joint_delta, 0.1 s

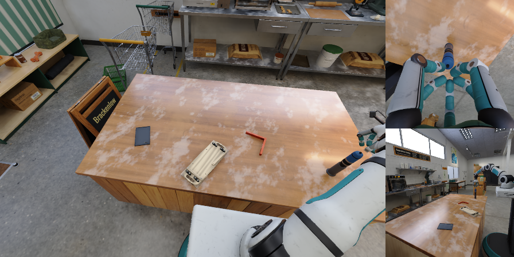R joints 48 52 58 0 70 75, 526 -520 259, 1 0 -100, -55 -84 -1, 22, tips 0 -27 140, 14 -5 136, 9 12 136, -9 12 136, -14 -4 136. Torso joints 720. Base. Camera 17 195 900, 61 9 -78, 15 -99 0

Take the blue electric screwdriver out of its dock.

R500500500500500500548t500483506i527491511m517523511r483523511l473491511 B500500500
